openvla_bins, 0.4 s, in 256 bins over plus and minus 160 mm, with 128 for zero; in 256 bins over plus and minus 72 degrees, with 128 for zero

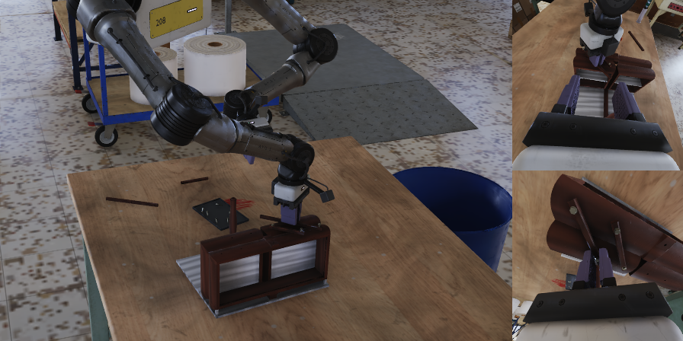R 84 112 1936, -2 88 47, -46 40 -79, 10. L 17 -42 2023, 39 72 -57, -90 18 -39, 54. Base. Camera 1174, 2 -89 -46

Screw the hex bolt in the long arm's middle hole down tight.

128 128 129 130 55 90 0 128 128 128 128 128 128 147 128 128 128
